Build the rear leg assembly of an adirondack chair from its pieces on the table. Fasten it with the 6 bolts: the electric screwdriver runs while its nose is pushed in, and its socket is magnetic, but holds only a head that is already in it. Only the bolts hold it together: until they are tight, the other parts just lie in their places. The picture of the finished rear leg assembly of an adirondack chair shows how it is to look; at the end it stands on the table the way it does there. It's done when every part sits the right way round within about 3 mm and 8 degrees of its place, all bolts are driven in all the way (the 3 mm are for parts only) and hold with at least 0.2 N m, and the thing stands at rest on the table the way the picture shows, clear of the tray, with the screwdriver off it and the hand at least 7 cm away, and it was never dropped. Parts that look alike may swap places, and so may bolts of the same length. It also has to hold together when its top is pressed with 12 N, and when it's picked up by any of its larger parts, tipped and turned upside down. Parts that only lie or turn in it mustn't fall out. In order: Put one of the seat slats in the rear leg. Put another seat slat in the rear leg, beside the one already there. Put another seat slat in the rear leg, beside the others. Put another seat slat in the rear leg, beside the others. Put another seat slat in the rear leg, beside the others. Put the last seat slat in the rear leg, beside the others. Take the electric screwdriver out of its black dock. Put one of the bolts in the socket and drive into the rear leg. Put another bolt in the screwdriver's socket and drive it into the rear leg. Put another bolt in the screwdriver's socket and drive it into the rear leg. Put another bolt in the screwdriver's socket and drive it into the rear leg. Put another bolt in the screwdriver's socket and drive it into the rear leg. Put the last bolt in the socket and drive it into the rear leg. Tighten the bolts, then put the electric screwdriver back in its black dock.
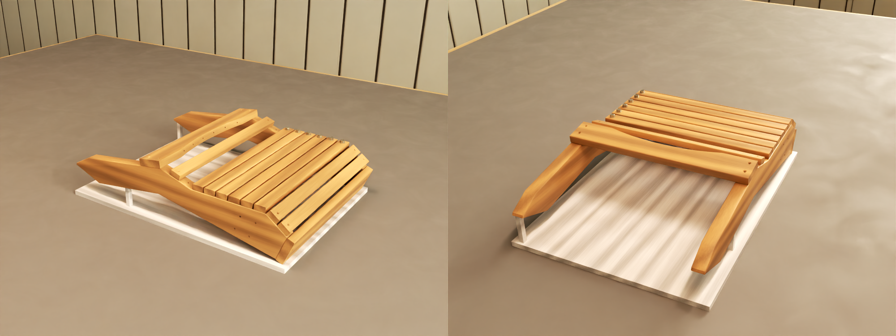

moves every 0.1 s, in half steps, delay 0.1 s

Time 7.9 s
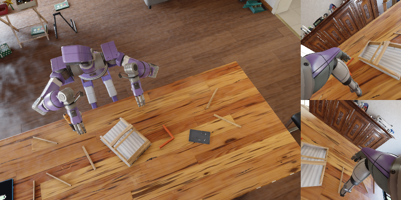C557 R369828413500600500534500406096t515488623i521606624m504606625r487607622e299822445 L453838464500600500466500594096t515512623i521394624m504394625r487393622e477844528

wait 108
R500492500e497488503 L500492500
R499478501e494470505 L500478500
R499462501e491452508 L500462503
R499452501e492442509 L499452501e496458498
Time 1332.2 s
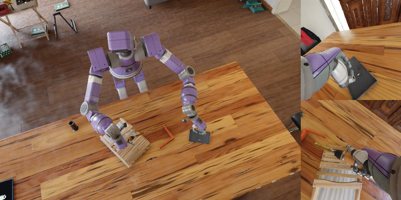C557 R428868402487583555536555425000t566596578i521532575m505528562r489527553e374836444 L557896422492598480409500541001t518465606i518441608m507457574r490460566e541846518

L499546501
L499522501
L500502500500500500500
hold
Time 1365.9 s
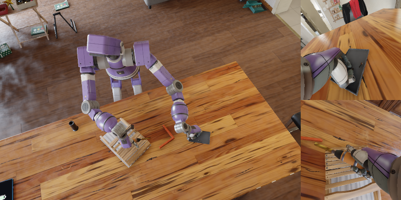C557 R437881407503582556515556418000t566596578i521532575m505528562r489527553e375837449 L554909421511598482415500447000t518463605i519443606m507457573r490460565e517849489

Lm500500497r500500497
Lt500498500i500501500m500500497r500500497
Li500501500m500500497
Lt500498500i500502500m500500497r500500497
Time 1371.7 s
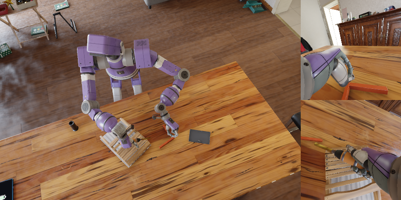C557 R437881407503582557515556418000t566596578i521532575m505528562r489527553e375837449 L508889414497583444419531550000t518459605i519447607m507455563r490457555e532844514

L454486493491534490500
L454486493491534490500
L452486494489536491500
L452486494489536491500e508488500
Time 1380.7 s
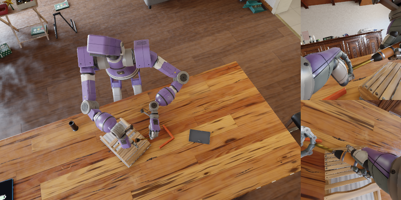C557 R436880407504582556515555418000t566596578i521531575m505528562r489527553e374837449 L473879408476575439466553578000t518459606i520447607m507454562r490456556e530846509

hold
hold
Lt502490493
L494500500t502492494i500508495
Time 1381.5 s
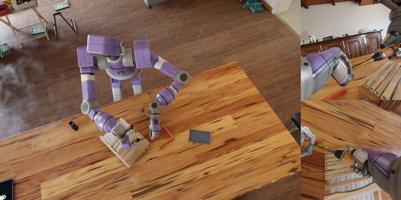C557 R437881407504582557515555418000t566596578i521532575m505528562r489527553e374837449 L474880408475575439466553578000t518459606i519447607m507455562r490456556e530845510

L512504505
L513506502i500503498
L510504502t500496497
hold
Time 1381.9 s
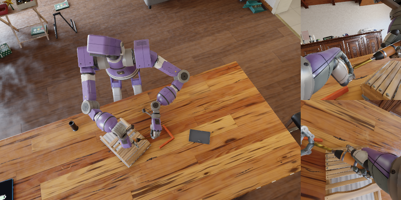C557 R437881407503582556515555418000t566596578i521532575m505528562r489527553e375837449 L476881409475575439466553578000t520459606i519447607m507455562r490456556e531845511

L501498501m500501501
L500500500r500501501
L500500500
hold
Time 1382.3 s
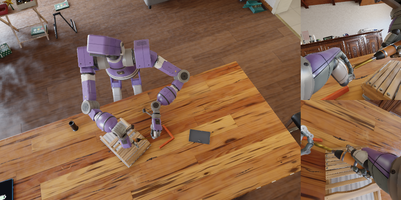C557 R437881407503582556515555418000t566596578i521532575m505528562r489527553e375837449 L476881409475575439466553578000t520460606i519447607m507455563r490457557e531845511

hold
Lm500500501
Lt499496498
hold
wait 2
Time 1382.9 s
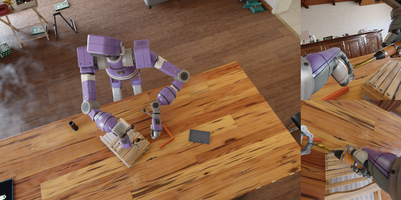C557 R437881407503582556515556418000t566596578i521532575m505528562r489527553e375837449 L476881409475575439466553578000t519459606i519447607m507456564r490457557e531845511

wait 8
Li501503499
hold
hold
hold
hold
hold
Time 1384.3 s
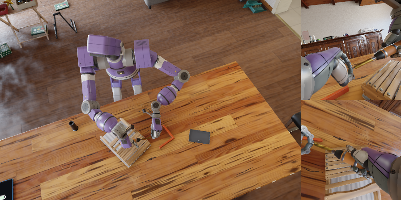C557 R437881407503582556515556418000t566596578i521532575m505528562r489527553e375837449 L476881409475575439466553578000t518459606i520447608m507455564r490457557e531845511

hold
hold
Lt500496497
hold
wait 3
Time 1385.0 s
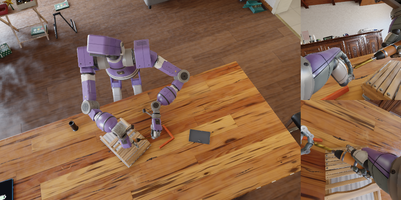C557 R437881407503582556515556418000t566596578i521532575m505528562r489527553e375837449 L476881409475575439466553578000t518459606i520447608m507455564r490457557e531845511

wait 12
L501500501t500497499i500502499
L508502503t500499500i500501500
L521506505t500501500i500499500
L538510509t500502500i500498500
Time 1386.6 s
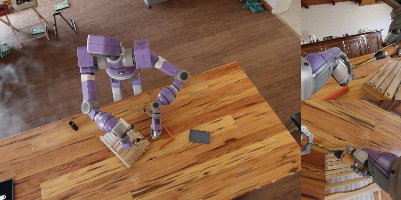C557 R437881407503582556515556418000t566596578i521532575m505528562r489527553e375837449 L477881409475575439466553578000t518459606i519447608m507455564r490457557e531844512

L539510511t500504500i500496500m500500502r500501501
L522506507t500505500i499494500m500501505r500501505
Lt500505500m499500506r500502506
Lm499500506r500502506
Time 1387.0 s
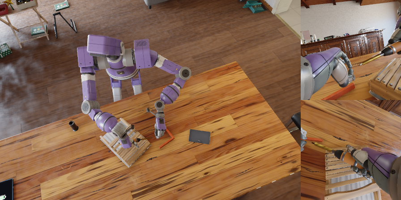C557 R437881407503582556515555418000t566596578i521532575m505528562r489527553e375837449 L483883411475575439466553578000t518463606i519443608m507456566r490458558e534842515

Lm500500505r500501505
hold
Lm500500502
Lm500500501
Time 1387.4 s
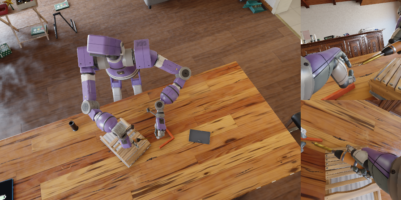C557 R437881407503582556515556418000t566596578i521532575m505528562r489527553e375837449 L483883411475575439466553578002t518466606i519440608m506456573r490460565e534842515

hold
Lm500500501
Lt499500500
hold
hold
L501500501
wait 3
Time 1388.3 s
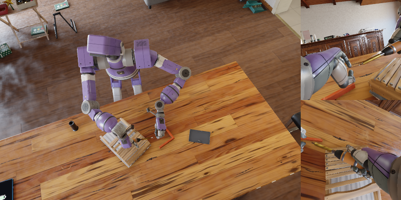C557 R437881407503582556515556418000t566596578i521532575m505528562r489527553e375837449 L483883411475575439466553578003t517466606i519440608m506456574r490460566e534842515

hold
hold
hold
hold
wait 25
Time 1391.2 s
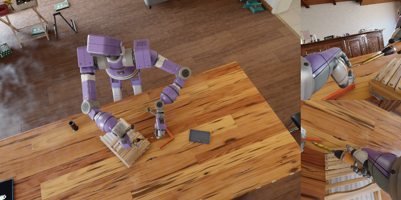C557 R437881407503582556515556418000t566596578i521532575m505528562r489527553e375837449 L483883411475575439466553578003t517466606i519440608m506456574r490460566e534842515

hold
hold
hold
hold
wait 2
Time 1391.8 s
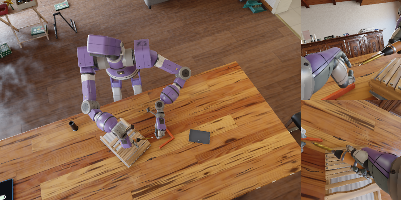C557 R437881407503582556515556418000t566596578i521532575m505528562r489527553e375837449 L483883411475575439466553578003t517466606i519440608m506456574r490460566e534842515

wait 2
L499500499e489520515
Le480538526
Le474544531
Le473544530
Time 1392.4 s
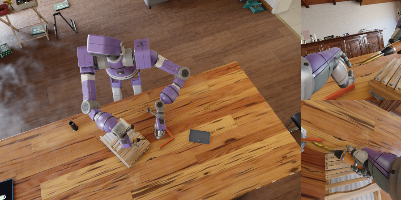C557 R437881407503582556515555418000t566596578i521532575m505528562r489527553e375837449 L483883411475575439466553578003t517466606i519440608m506456574r490460566e532845518

Le470542529
Le467544529
Le473534521
L501500501
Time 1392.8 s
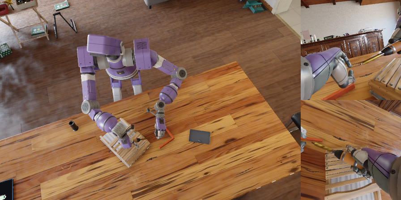C557 R437881407503582556515555418000t566596578i521532575m505528562r489527553e375837449 L483883411475575439466552578003t517466606i519440608m506456574r490460566e526854524

hold
hold
hold
hold
R500498500497498500500 L501502501
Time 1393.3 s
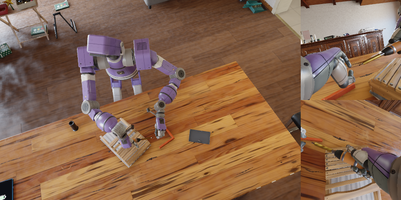C557 R437881407503582556515555418000t566596578i521532575m505528562r489527553e375837449 L483883411475575439466553578003t517466606i519440608m506456574r490460566e524856525

R504494502493492501500 L508504503
R507490502487486501500 L518504505500502500500
R511484503482478500500 L527502506502508496500
R512482505477474502500 L525494504502514490500
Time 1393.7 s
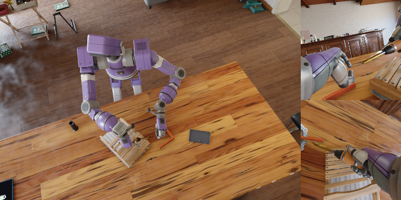C557 R438880407499586551521550416000t566596578i521532575m505528562r489527553e374837449 L486884411475575439467553578003t517466606i519440608m506456574r490460566e526853526

R512480505476472503500 L517466501505520488500
R512478505477470502500 L506436498509522486500
R512478505476470500500 L496408496512520484500
R512480505476472500500 L486396496515518484500
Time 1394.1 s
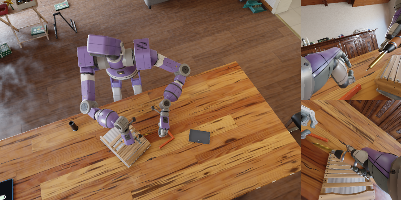C557 R440876408489592537535538415000t566596578i521532575m505528562r489527553e372837448 L488877412474579445481552583003t517466606i519440608m506456574r490460566e534842523

R511482506474472501500 L480386496515520484500
R512482508474470501500 L480388496516520485500
R514482506477470502500 L482388495516518485500
R512480505477472502500 L479390495516518485500
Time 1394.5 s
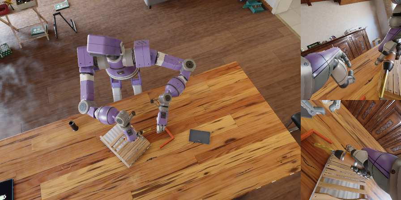C557 R442873408482597514555522419000t566596578i521532575m505528562r489527553e369836448 L485853411478588458500543590003t517466606i519440608m506456574r490460566e541821513

R511480506476472500500 L478388493516520485500
R508482506476470500500 L479398495515520487500
R510482505476470500500 L479432500511520488500
R511482506476472503500e483490496 L479482503505520490500
